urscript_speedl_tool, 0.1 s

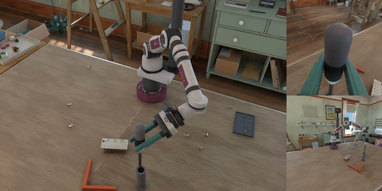R -31 685 527, -84 42 -34, -38 0 93, 34. Camera 1718, -1 67 75, 100 1 0

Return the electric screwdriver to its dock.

speedl(in_tool([0.000, 0.000, 0.000, 0.00, 0.00, 0.00]), a=5)
rq_move(255)
